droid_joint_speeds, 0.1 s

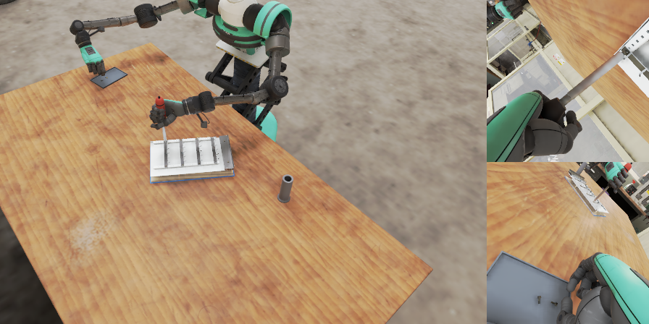R joints 73 40 -27 44 86 -96 -88, 622 -369 39, 5 8 -100, 17 98 9, 2, tips 18 35 106, 18 59 108, 6 44 74, -10 40 66, -21 39 59. L joints 65 36 -37 76 86 -30 -127, 786 183 168, 99 0 -12, 2 99 16, 0, tips 35 -64 103, 20 -38 67, 5 -36 67, -9 -32 62, -22 -31 61. Torso joints 152. Base. Camera 1405 1048 1115, -55 -39 -74, -63 77 6

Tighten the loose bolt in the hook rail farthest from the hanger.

[0.00, 0.00, 0.00, 0.00, 0.00, 0.00, 0.00, 0.99, 0.000, 0.000, 0.000, 0.000, 0.000, 0.000, 0.000, 0.000, 0.000, 0.000, 0.000, 0.000, 0.000, 0.000, 0.000, -0.05, -0.02, 0.01, -0.03, 0.04, 0.03, -0.09, 1.00, 0.000, 0.000, 0.000, 0.000, -0.001, -0.010, 0.000, 0.000, 0.000, 0.000, 0.000, 0.000, 0.000, 0.000, 0.000, 0.000, 0.000, 0.000, 0.00]
